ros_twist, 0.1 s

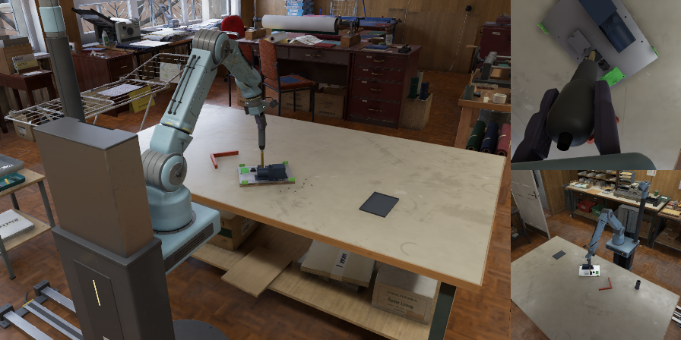R 610 0 980, 4 -25 -97, -99 -17 1, 34. Base. Camera -697 -812 1543, 75 49 -44, 53 -85 -2

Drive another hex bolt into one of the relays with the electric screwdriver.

twist: {linear: {x: 0.000, y: 0.000, z: 0.000}, angular: {x: 0.00, y: 0.00, z: 0.00}}
gripper: {position: 0.020}
cmd_vel: {linear: {x: 0.000, y: 0.000}, angular: {z: 0.00}}
